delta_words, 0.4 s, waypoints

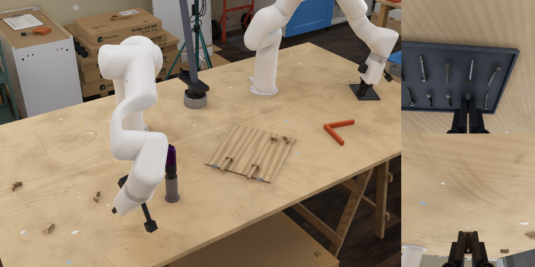R -213 899 1012, -33 83 45, -76 4 -64, 9. L 711 952 1839, -26 97 -2, 10 0 -100, 2. Camera 983, 0 54 84, 100 0 0

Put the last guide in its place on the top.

R right 50 up 125 away 63 tipaway 9 ccw 22 tipright 7 close 9 L down 1 tipaway 0 close 2
